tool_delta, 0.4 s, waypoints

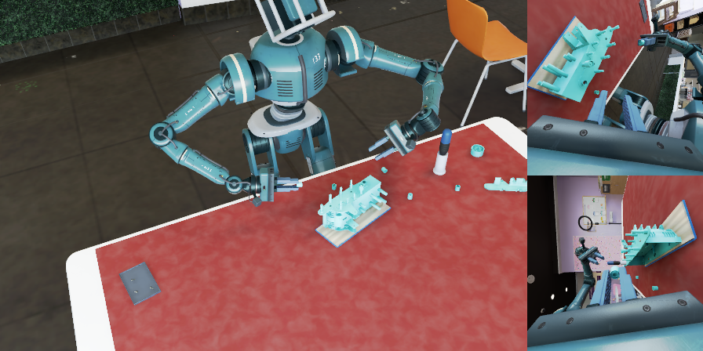R 18 1268 1336, 100 8 2, -8 97 -23, 16. L 302 1214 1419, -79 61 -1, -55 -72 43, 28. Base. Camera 1454, -5 67 74, 100 7 0

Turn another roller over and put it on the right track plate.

R478457550536511483484 L552543581474513496500 B500500500
